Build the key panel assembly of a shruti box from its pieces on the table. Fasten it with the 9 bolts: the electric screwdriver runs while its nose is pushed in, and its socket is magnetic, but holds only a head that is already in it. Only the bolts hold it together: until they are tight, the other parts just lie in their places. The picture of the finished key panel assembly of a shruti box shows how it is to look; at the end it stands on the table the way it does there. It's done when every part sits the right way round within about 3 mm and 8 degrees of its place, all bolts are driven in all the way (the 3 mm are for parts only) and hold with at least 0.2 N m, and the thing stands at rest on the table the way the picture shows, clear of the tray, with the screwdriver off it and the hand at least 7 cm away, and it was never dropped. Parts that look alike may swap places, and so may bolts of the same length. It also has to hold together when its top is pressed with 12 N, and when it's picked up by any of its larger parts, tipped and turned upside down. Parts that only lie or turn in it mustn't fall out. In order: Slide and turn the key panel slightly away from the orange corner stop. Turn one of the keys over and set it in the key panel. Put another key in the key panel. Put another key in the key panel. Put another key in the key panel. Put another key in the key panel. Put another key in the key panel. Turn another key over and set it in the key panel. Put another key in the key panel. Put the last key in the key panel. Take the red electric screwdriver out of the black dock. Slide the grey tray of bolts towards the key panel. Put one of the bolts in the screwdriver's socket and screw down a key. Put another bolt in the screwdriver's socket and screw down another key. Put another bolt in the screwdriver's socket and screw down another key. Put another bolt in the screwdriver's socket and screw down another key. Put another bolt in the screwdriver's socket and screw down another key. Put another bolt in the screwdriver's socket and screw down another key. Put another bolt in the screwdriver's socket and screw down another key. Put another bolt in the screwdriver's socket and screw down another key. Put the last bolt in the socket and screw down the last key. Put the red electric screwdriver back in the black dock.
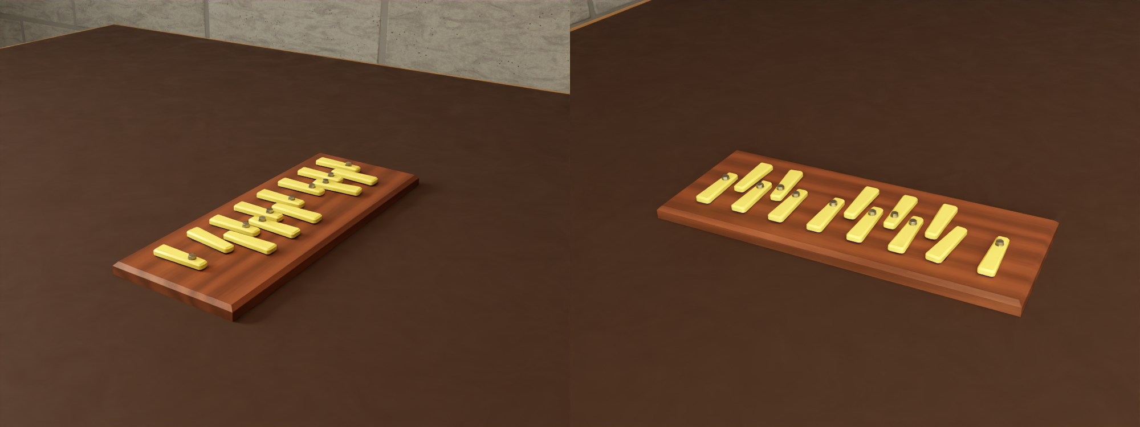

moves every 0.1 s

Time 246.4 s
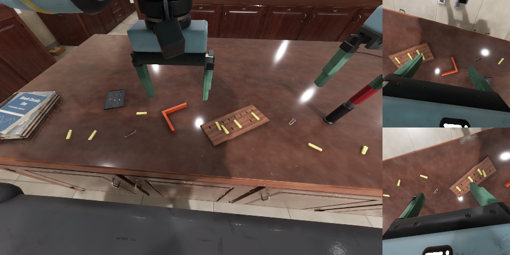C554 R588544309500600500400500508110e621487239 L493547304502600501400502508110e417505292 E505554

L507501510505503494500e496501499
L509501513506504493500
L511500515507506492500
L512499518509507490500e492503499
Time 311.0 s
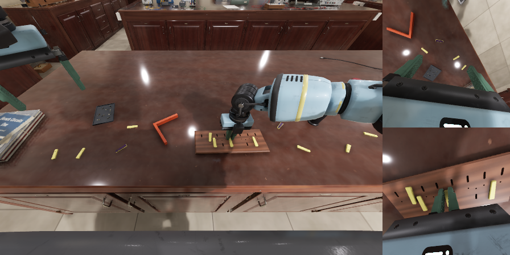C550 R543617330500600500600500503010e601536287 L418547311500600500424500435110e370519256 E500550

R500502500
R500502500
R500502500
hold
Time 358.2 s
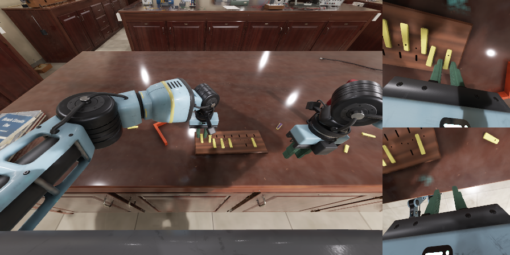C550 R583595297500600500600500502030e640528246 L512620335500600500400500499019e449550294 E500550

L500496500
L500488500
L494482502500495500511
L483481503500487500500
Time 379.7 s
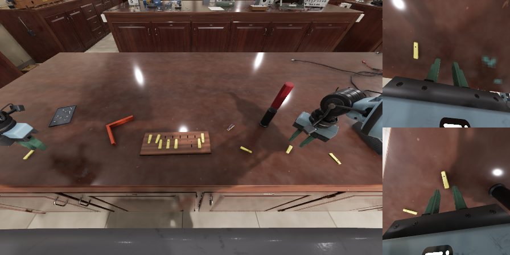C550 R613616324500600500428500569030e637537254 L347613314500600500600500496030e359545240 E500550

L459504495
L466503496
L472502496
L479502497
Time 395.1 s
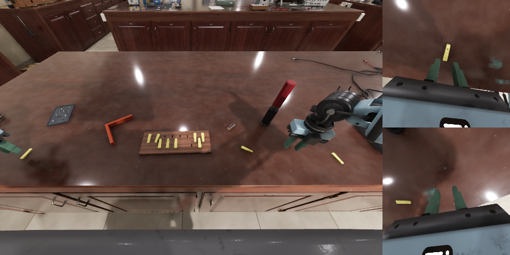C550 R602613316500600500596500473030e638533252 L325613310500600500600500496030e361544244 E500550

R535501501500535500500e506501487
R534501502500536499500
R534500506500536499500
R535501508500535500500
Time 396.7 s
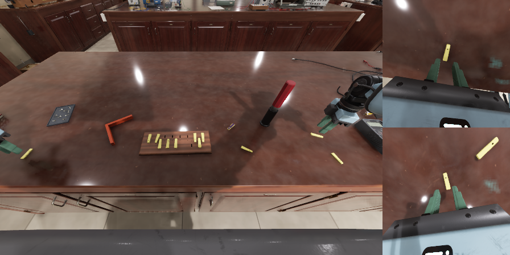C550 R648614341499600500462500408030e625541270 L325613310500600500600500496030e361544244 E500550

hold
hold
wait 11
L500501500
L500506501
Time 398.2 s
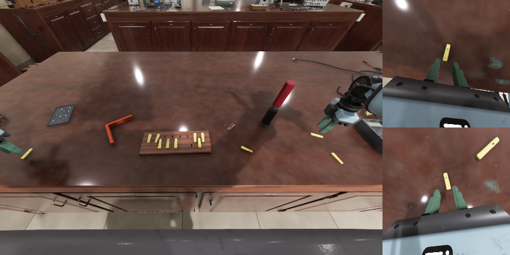C550 R648614341500600500462500407030e625540270 L325614310500600500600500496030e361544244 E500550

L499511501
L499515501500499500500
L499517500
L499515500
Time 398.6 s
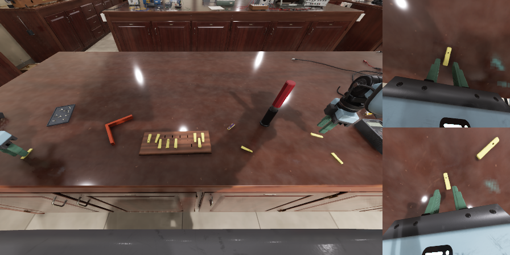C550 R648614341500600500462500407030e625540270 L325620310500600500600500497030e362546246 E500550

L500512500
L500509500
L500506500
L500503500
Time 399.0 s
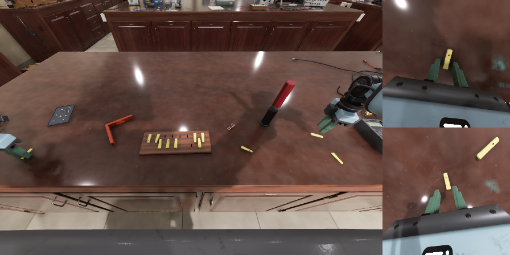C550 R648614341500600500462500407030e625540270 L325624310500600500600500496030e363548247 E500550

hold
hold
L500500500500500500495
hold
L500500500500500500495
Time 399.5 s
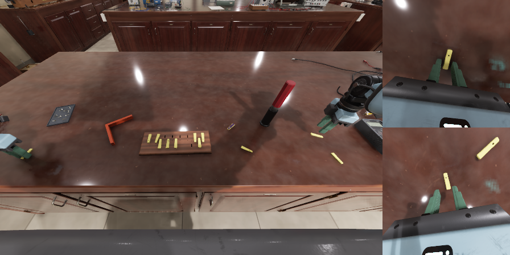C550 R648614341500600500462500407030e625540270 L325624310500600500600500497025e363548247 E500550

hold
L500500500500500500495
hold
L500500500500500500495
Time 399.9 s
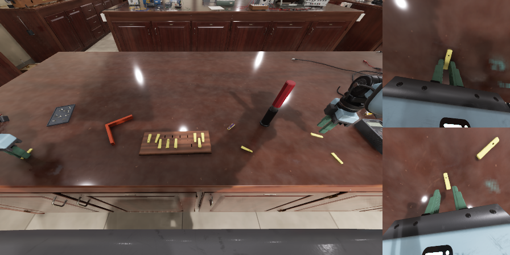C550 R648614341500600500462500407030e625540270 L325624310500600500600500497015e363548247 E500550

hold
L500500500500500500497
hold
L500500500500500500497
L500500500500500500497
L500500500500500500497
L500500500500500500497
L500500500500500500497
L500500500500500500497
L500500500500500500497
L500500500500500500497
L500500500500500500497
L500495500500500500497
L501487500500500500497
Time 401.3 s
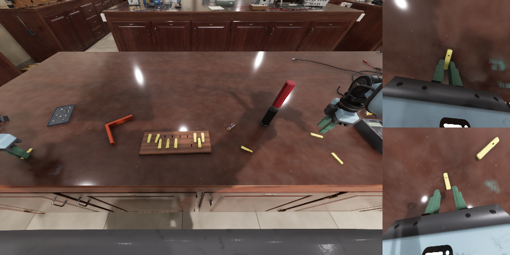C550 R648614341500600500462500407030e625540270 L325623310500600500600500496012e363548247 E500550

L507481501500504500497
L516478502500510500497
L529482505500518500497
L541490508500525500497
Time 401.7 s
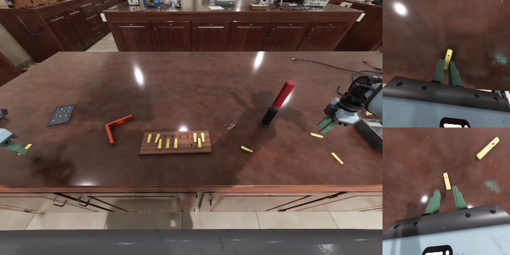C550 R648614341500600500462500407030e625540270 L332615312500600500598500482012e360544242 E500550

L548496509500529500505
L550498508500530500500
L550499507500530500500
L551500507499531499500
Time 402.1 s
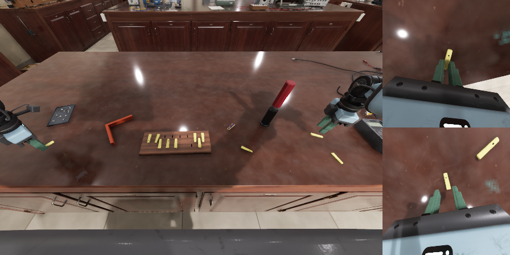C550 R648614341500600500462500407030e625540270 L353614315499600500581501441012e360543240 E500550

L551500508499531499500
L551500509500531500500e505498512
L551501508500531500500
L550501508500530499500
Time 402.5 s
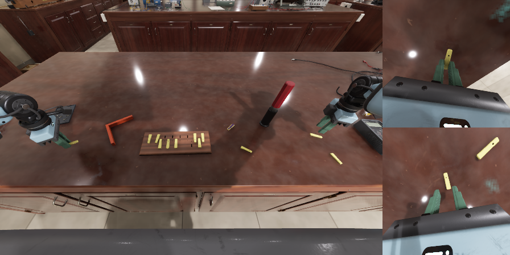C550 R648614341500600500462500407030e625541270 L372614319499600500550501414012e362544245 E500550

R500501500 L551501508500530499500
L552499509500531500500e511499522
L551499508500531500500
L551499508500531500500
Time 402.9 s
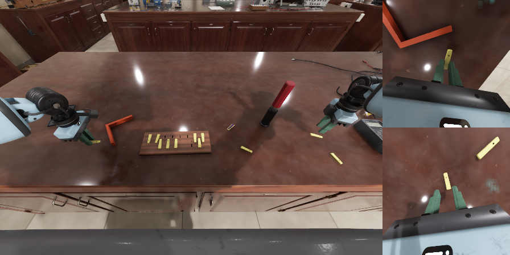C550 R648614341500600500462500407030e625541270 L397614323500600500500500400012e366544254 E500550

L551500508500531500500
L550500508500530500500e519500528
L550500508500530499500
L550499508500531499500
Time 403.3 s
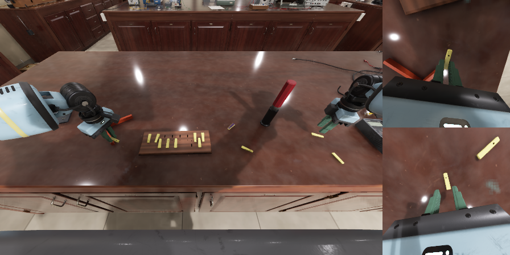C550 R648613341500600500462500407030e626540269 L419613326500600500456500410012e374543265 E500550

L550499509500531500500
L550501508500530500500
L550500508500529500500e531499527
Re499497501 L549500507500528500500
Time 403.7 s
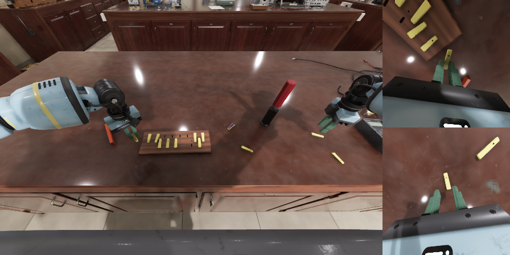C550 R648613341500600500462500407030e626540269 L441613330500600500420500440012e386544277 E500550

L545500507500526500500
L540500507500524500500
L535501506500522499500
L532502506500520499500
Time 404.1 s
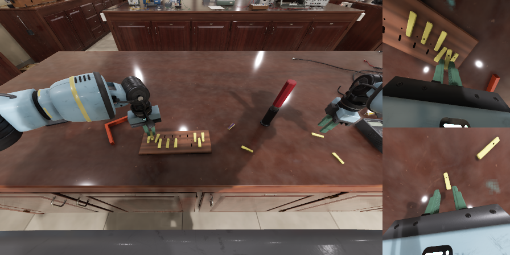C550 R648613341500600500462500407030e625539270 L459613333500600500404500473012e399544286 E500550

L528504505501517500500
L524505504501514500500
L517508502500510500500
L510511502500506500500
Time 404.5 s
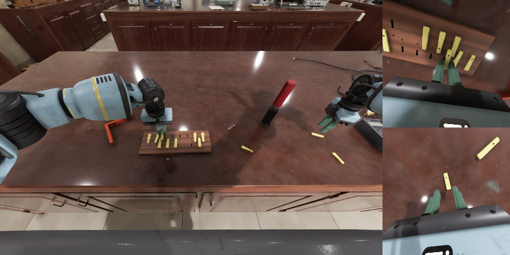C550 R648613341500600500462500407030e625539270 L469615335500600500400500494012e408546290 E500550

L504511501500503500500
L501509500
L500506499
L500503500
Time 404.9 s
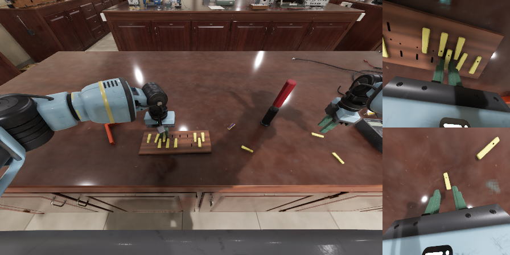C550 R648613341500600500462500407030e625539270 L470619335500600500400500497012e410548290 E500550

hold
L500500500
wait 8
L500501501
hold
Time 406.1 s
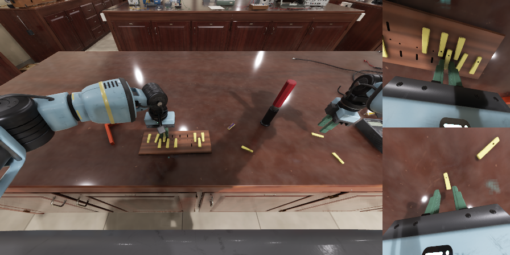C550 R648613341500600500462500407030e625539270 L470619335500600500400500497012e410548290 E500550

L500502500
L500503500
L500503500
L500502500
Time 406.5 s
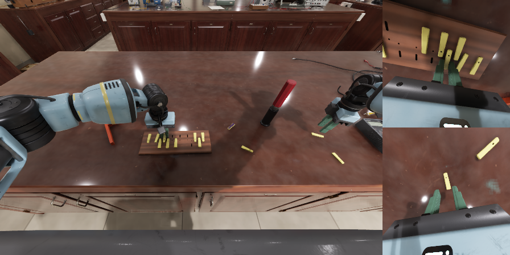C550 R648613341500600500462500407030e625539270 L470620335500600500400500497012e410549290 E500550

L500500500
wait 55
L500500500500500500514
L500500500500500500507
hold
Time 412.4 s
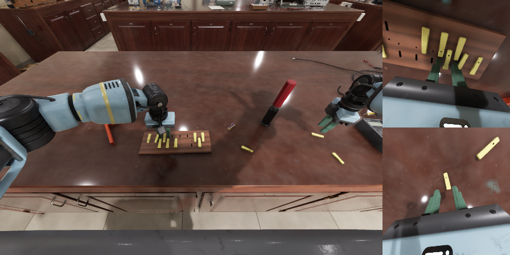C550 R648613341500600500462500407030e625539270 L470620335500600500400500497021e410549290 E500550

hold
R499500499 L500497500
R498499497 L500490500
R497499497500501500500 L497483498500499500511
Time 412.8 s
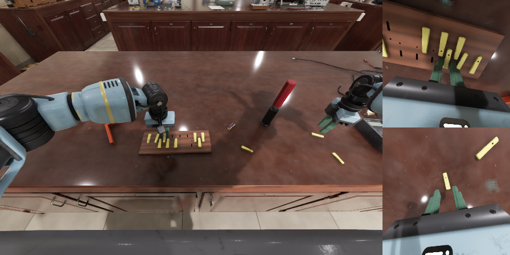C550 R648613340500600500462500407030e626539269 L470618335500600500400500497019e410548290 E500550

L491479493500497500500
L482479486500493500500
L473481480500489500500
L467485475500487500500
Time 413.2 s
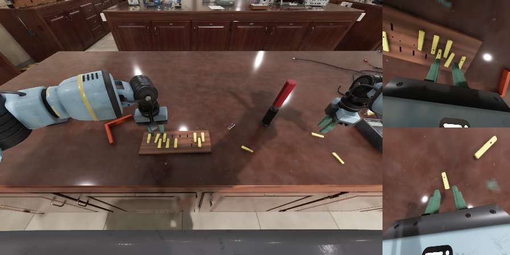C550 R647613340500600500461500408030e626538268 L463610329500600500401500487030e400543286 E500550

L465487473500486500500
L464488472499486500500
L463488472499486500500
L463488472499486500500
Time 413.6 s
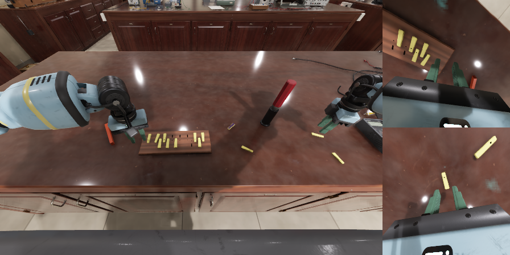C550 R647613340500600500461500408030e626538268 L449605319500600500405500469030e383541275 E500550

L463488473500486500500e467492467
L464489472500486500500
L464489472499486500500
L467490474499487500500
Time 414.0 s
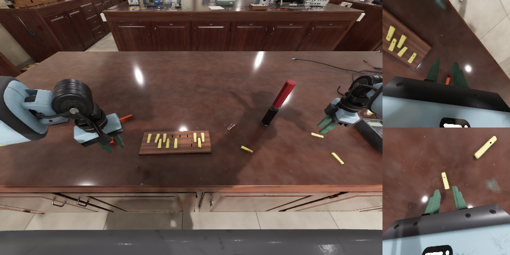C550 R647613340500600500461500408030e626539269 L434600307500600501414501449030e369539259 E500550

L472491478499489500500
L478493482499492501500
L483495487500494501500
L490497493500496500500
